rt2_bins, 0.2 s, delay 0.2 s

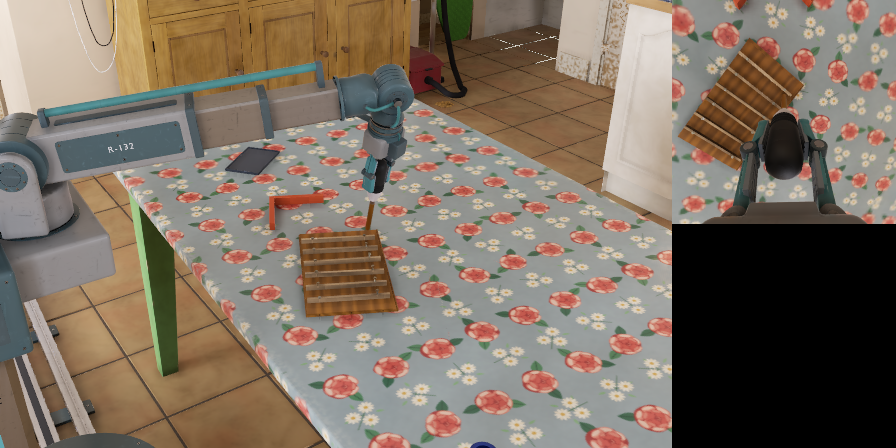R 690 -177 185, 5 29 -95, 96 25 13, 36. Base. Camera -124 -1386 914, 44 75 -50, 86 -52 -2

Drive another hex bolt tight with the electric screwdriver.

0 129 130 127 111 132 128 201 128 128 128
